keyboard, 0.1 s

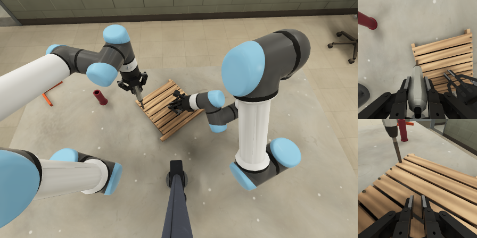R -35 792 482, -73 63 26, 33 0 94, 15. L -198 638 478, 1 100 0, 91 0 42, 27. Camera 844, 0 89 45, 100 0 0

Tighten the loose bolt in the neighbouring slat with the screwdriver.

R> x1 L> r4 x10
